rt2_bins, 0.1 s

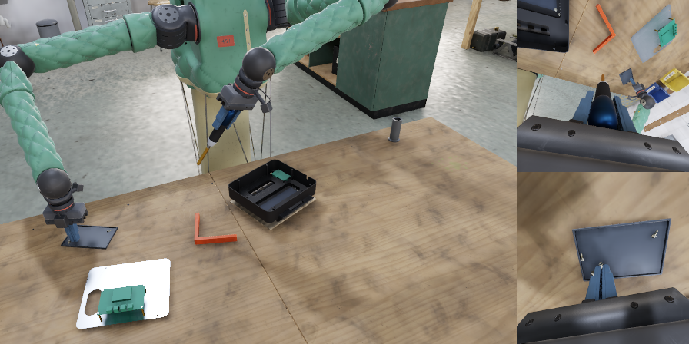R 586 -731 23, 0 0 -100, 37 93 0, 2. L 678 -247 355, -23 -48 -85, 38 -85 37, 34. Camera 1693 -548 913, -76 31 -57, 39 92 -2

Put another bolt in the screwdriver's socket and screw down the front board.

0 129 137 139 133 126 117 255 128 128 128 128 128 128 255
